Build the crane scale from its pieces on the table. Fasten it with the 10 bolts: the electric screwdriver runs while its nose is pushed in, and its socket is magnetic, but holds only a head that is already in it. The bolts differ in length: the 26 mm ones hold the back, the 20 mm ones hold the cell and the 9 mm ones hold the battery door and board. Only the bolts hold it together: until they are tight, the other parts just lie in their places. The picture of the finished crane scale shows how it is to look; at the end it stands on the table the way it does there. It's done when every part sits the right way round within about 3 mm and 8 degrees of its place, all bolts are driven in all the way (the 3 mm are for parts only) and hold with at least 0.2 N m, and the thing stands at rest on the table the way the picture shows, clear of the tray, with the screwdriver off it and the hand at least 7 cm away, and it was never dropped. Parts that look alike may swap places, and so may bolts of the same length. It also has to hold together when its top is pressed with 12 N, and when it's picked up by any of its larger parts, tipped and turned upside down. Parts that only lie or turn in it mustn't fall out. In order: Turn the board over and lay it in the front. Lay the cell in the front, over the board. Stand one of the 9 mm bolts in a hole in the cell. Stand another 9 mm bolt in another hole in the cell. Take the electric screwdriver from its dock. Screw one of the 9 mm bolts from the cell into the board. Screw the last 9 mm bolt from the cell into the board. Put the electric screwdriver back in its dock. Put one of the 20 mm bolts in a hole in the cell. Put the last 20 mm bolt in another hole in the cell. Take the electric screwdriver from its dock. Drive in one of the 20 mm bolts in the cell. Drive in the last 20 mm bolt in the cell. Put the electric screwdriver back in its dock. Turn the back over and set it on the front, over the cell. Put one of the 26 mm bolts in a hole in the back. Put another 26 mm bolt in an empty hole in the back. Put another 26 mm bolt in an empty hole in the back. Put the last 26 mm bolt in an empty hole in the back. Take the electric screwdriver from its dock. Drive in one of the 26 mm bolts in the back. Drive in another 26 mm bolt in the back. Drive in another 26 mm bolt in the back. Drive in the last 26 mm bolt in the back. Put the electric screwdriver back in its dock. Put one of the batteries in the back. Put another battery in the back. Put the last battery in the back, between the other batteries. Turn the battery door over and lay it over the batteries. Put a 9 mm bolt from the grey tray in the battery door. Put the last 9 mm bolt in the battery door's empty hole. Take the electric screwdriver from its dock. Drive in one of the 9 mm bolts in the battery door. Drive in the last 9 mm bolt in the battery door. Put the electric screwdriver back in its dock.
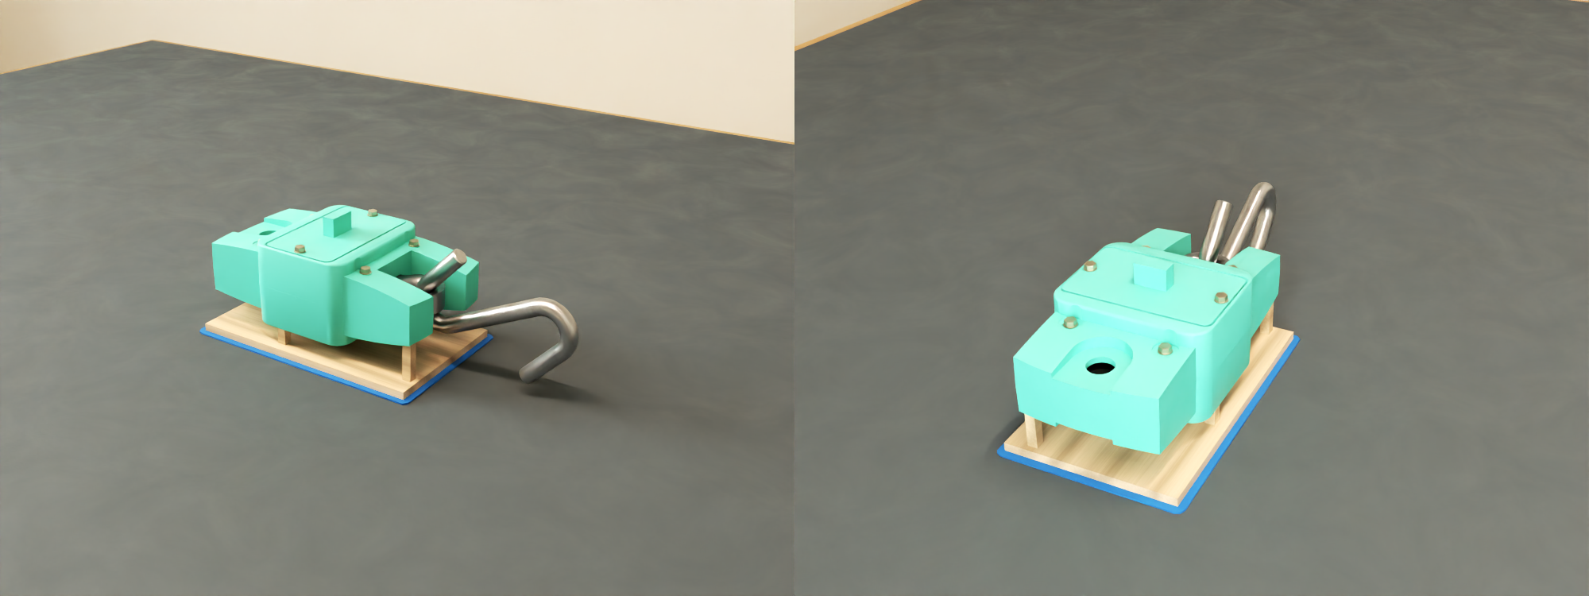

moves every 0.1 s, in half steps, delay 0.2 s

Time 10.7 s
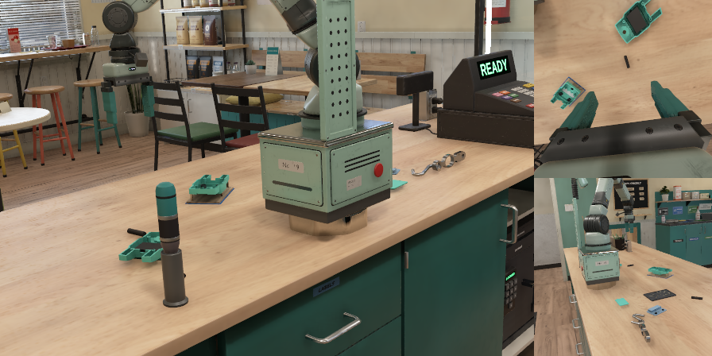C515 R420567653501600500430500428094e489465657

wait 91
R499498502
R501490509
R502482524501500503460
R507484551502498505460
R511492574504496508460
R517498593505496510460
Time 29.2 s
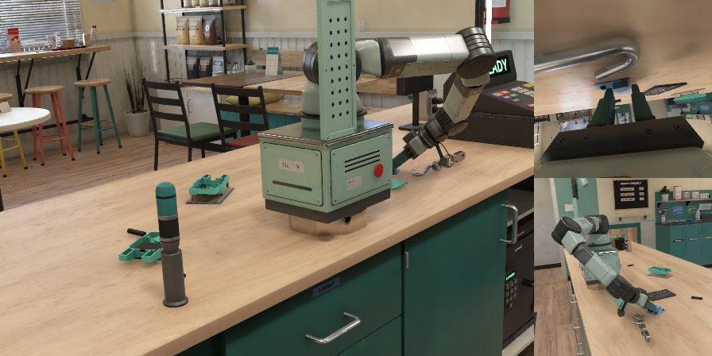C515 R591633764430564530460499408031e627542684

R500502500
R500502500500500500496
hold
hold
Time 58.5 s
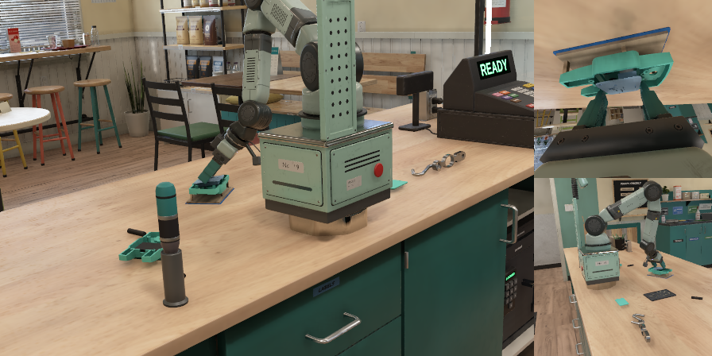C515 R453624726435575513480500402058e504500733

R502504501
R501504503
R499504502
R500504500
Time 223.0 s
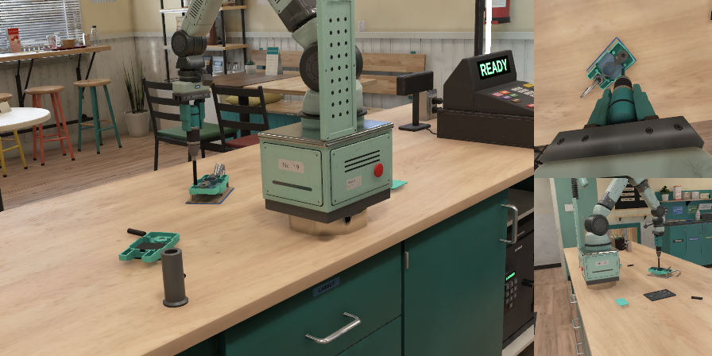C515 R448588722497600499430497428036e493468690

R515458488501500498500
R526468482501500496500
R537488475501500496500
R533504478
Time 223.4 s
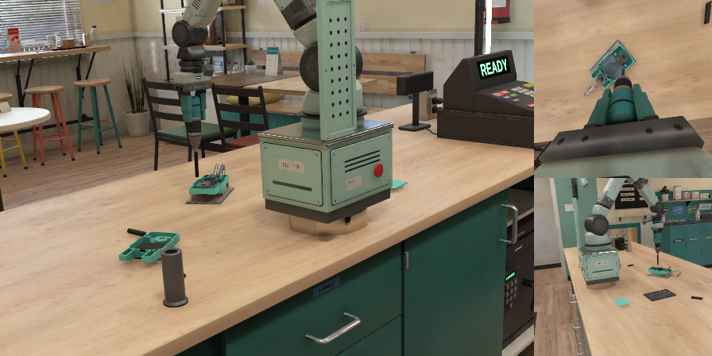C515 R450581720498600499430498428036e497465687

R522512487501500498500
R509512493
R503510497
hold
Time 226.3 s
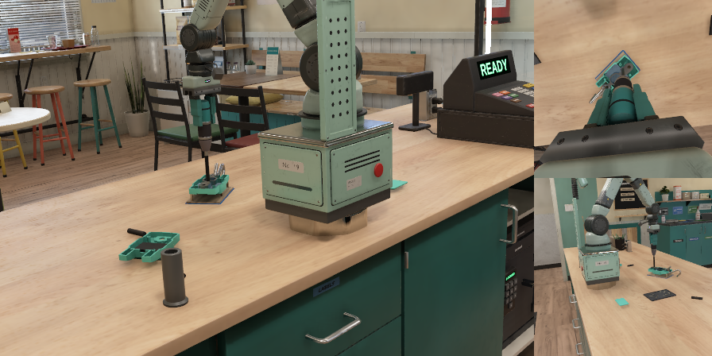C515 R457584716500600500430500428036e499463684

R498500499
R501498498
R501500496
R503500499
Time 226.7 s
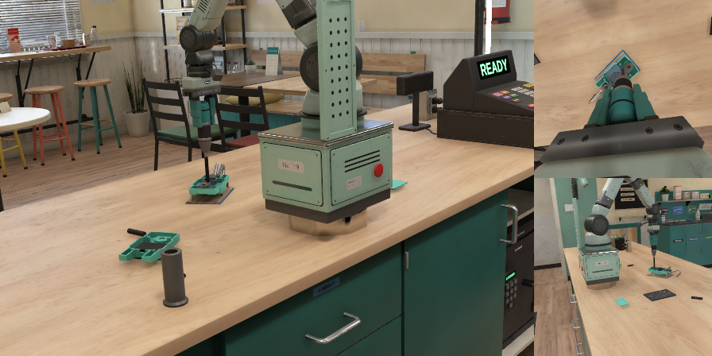C515 R456585716500600500430500428036e499464685

R502500501
R501500503
R499500502
hold
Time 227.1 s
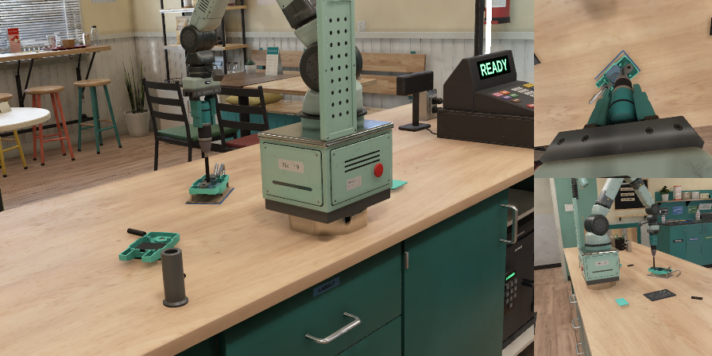C515 R457585716500600500430500428036e499463685

R497498501
R497498501
R498498499
R501500498
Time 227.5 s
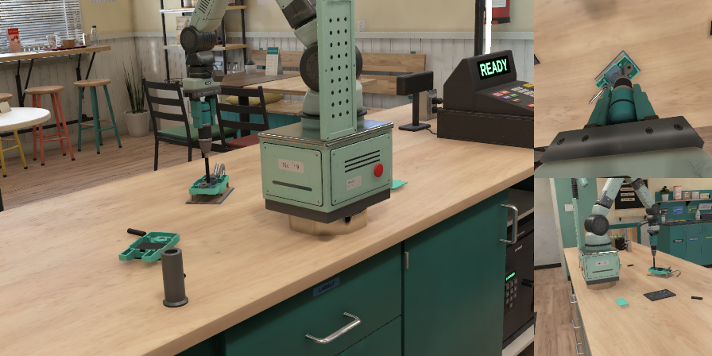C515 R457585716500600500430500428036e499464685

R501504498
hold
R500506500
hold
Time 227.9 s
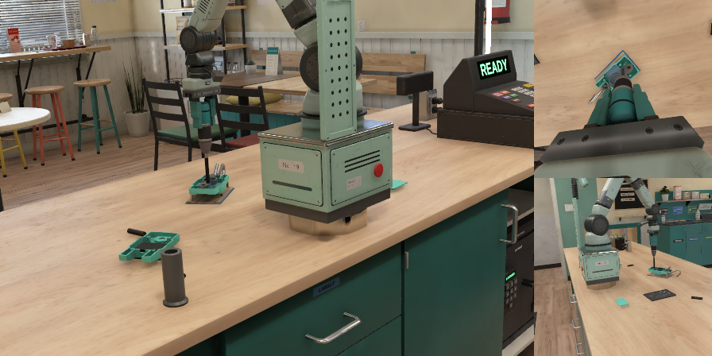C515 R456585716500600500430500428036e498464685

hold
R500502500
R502500501
R502498501
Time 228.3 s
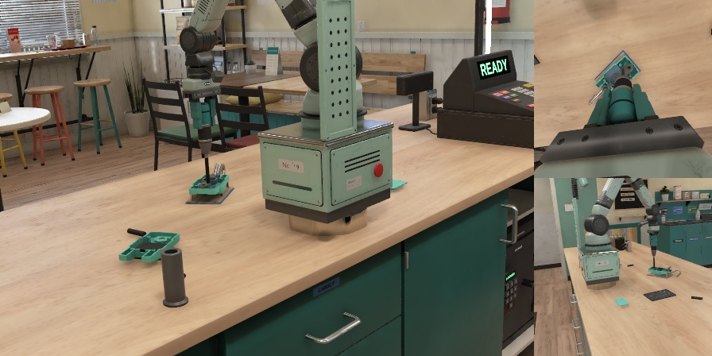C515 R456586716500600500430500428036e498464685

R500498500
R500498500
hold
hold
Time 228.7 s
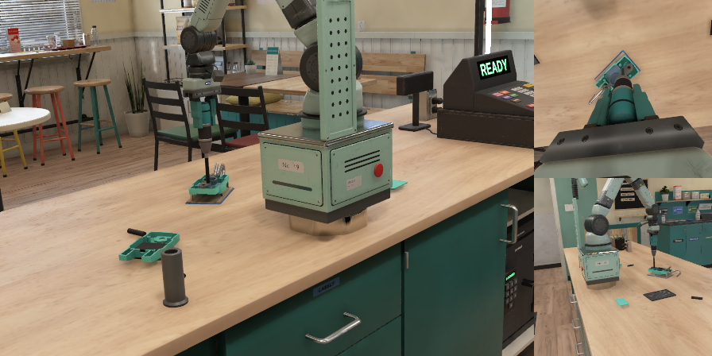C515 R457585716500600500430500428036e499464685

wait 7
R500492500
R500486500
R499478502
R501472503
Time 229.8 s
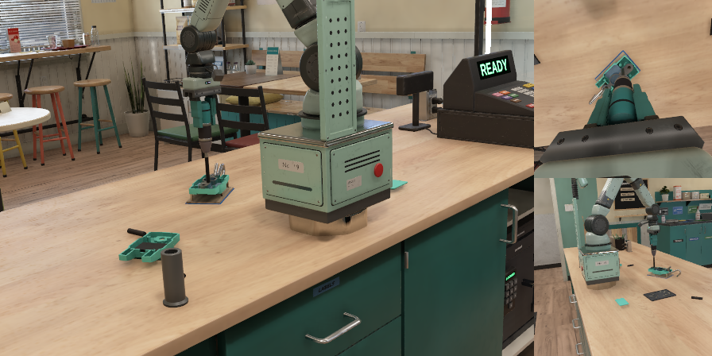C515 R457585716500600500430500428036e499464685

R505466515499500496500
R510464531501500492500
R516474549500500489500
R523492559500500487500
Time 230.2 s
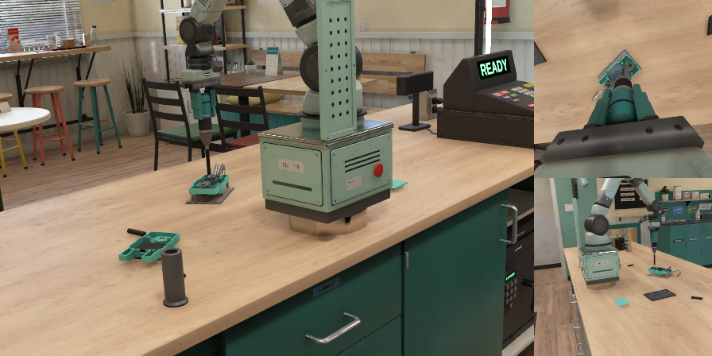C515 R457579718502600500430501428036e502462683

R520514552500500487500
R511532529
R504538508
R500532500
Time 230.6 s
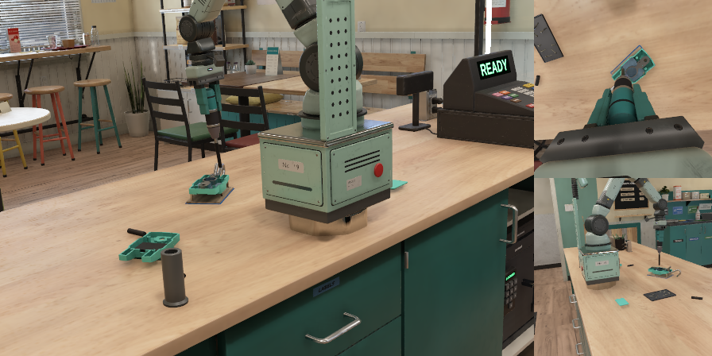C515 R461579729511599500431507428036e499464688

R499524497
R498512499
R500504500
R500500500
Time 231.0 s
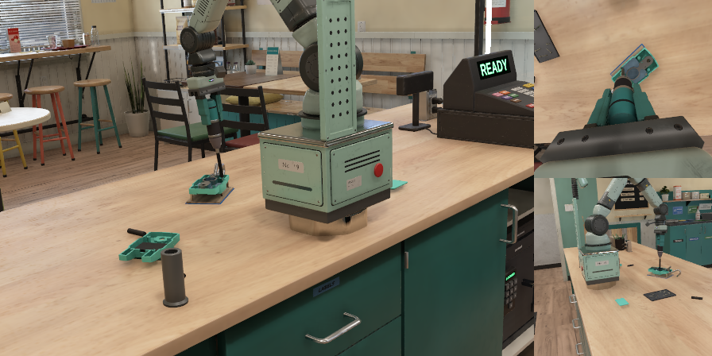C515 R461586729511599500431507428036e496467691

hold
hold
hold
hold
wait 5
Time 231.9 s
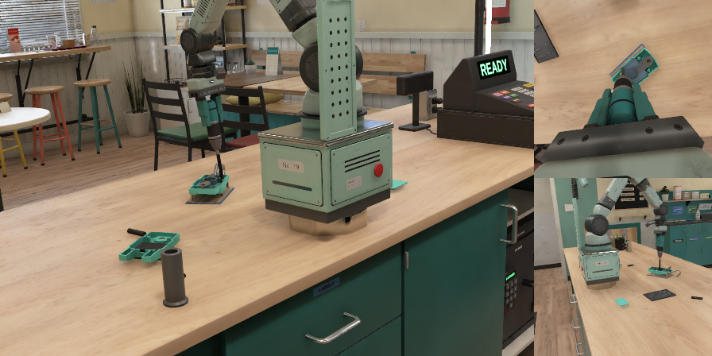C515 R461586729510599500431507428036e495468691

hold
hold
hold
hold
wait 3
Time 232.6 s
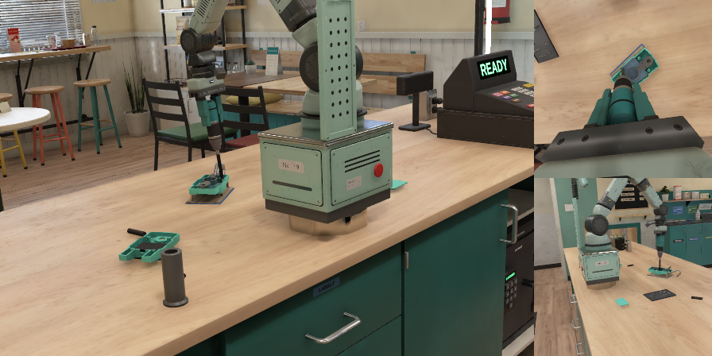C515 R461586729510599500431507428036e495468691

hold
hold
hold
hold
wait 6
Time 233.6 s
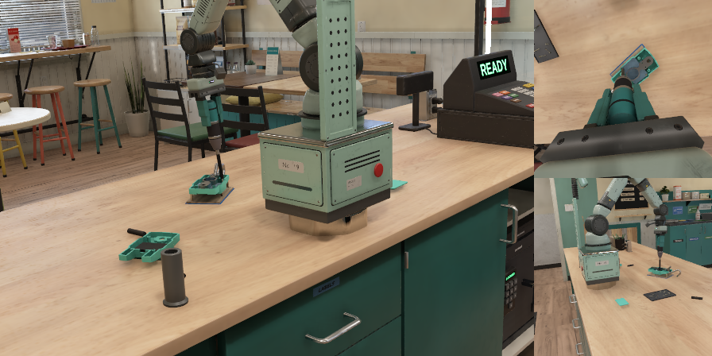C515 R461586729510599500431507428036e495468691

hold
hold
hold
hold
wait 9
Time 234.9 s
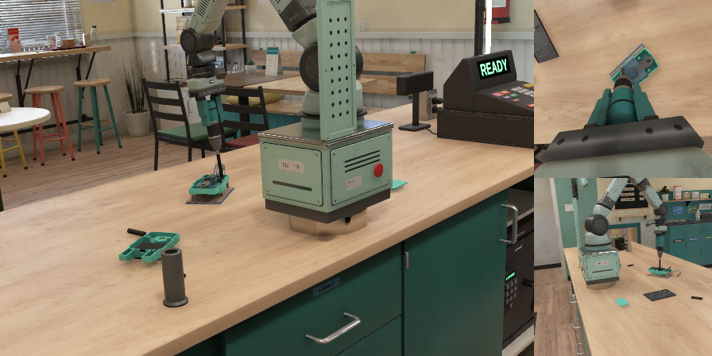C515 R461586729510599500431507428036e495468691

R502500501
R502502501
R501502503
R501502503
hold
R500500500
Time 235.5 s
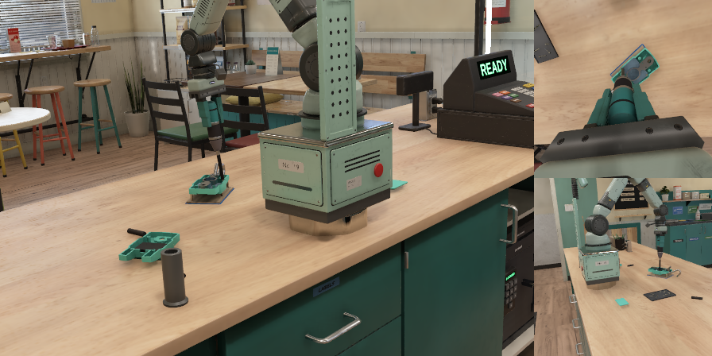C515 R462587730510599500431507428036e495468691

R498500499
hold
R500500500
hold
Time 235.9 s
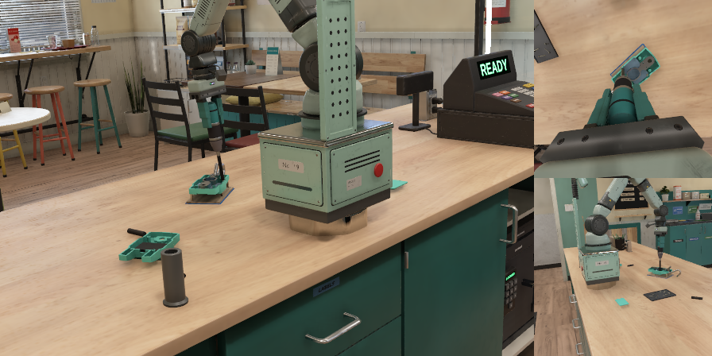C515 R462588730510599500431507428036e495468692

R500498500
hold
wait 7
R503496499
R503494499
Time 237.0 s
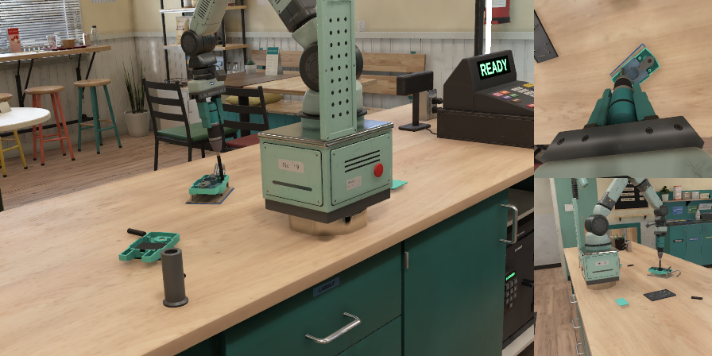C515 R462588730510599500431507428036e495468692

hold
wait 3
R498500499
hold
R500500500
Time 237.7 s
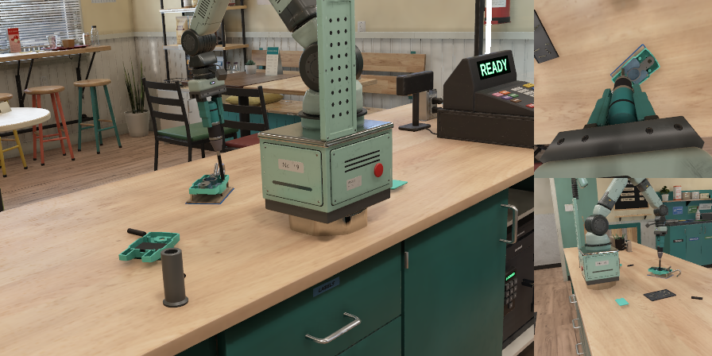C515 R462587730510599500431507428036e495468691

R500500500
R500502500
R500502500
hold
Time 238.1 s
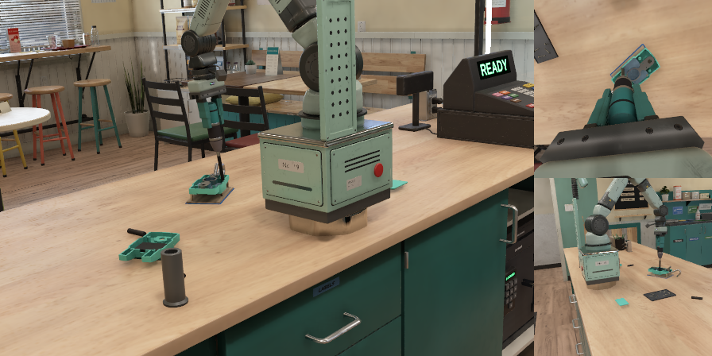C515 R462588730510599500431507428036e495468692

R500500500
hold
hold
hold
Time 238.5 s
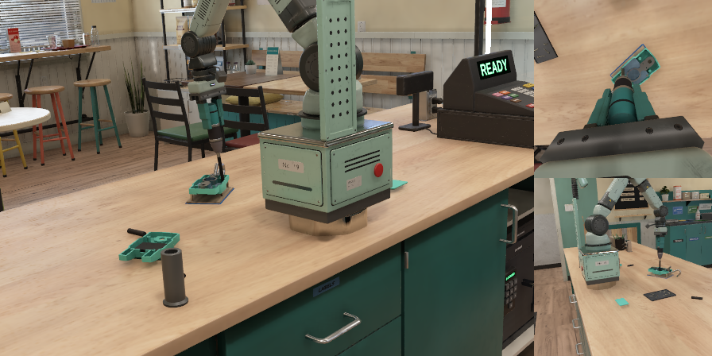C515 R462588730511599500431507428036e494469692

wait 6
R500500500
R502500501499500502500
R506500500501500504500
R508500501500500506500
R508502501500500506500
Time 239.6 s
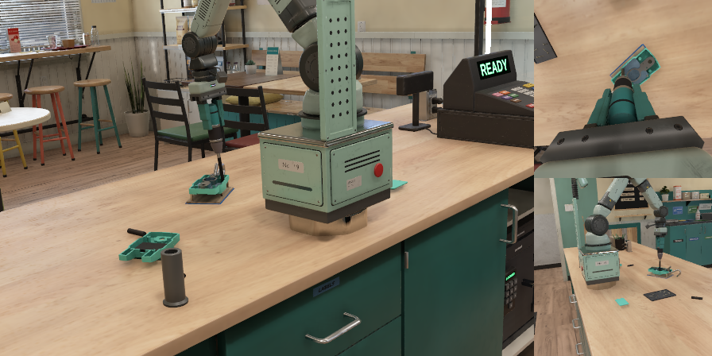C515 R462589730510600500431507428036e494469692

R508504501500500506500
R506506500500500506500
hold
R500504500
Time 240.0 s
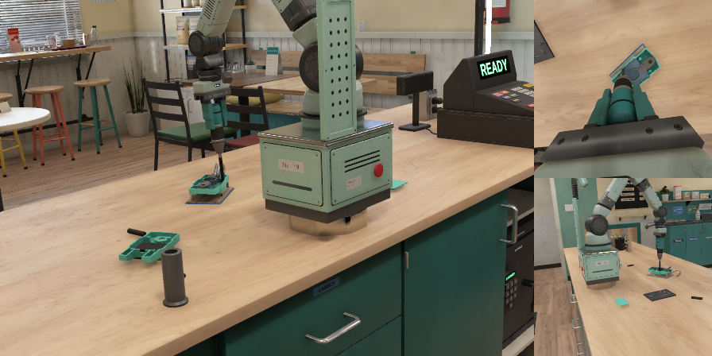C515 R464589730505600499430503428036e497468693

hold
R500506500
hold
hold
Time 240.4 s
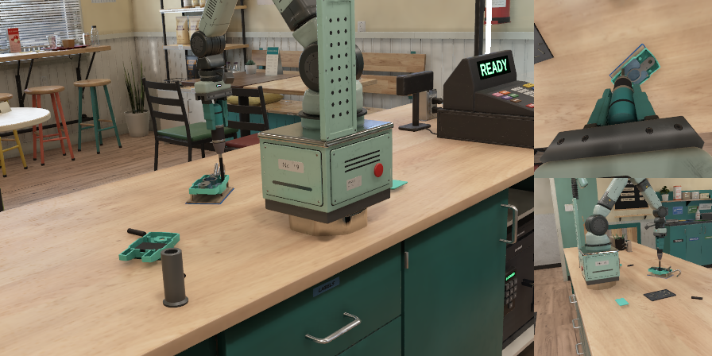C515 R464589730504600499430503428036e498467693

hold
hold
R500506500
hold
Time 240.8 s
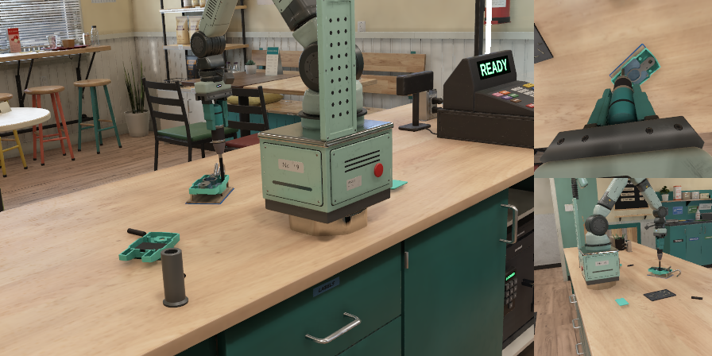C515 R464589730504600499430503428036e498467693

hold
hold
R498506499
hold
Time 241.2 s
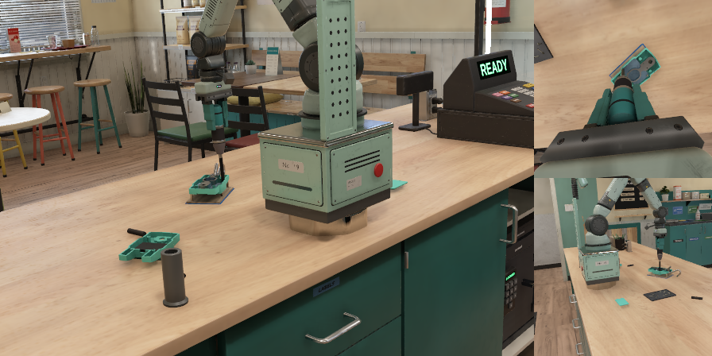C515 R464590730504600499430502428036e498467694

hold
hold
hold
R500506500
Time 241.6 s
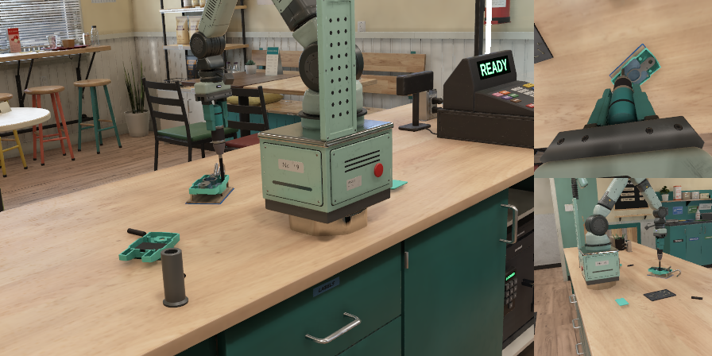C515 R464590730505600499430503428036e498468693

hold
hold
hold
R500506500
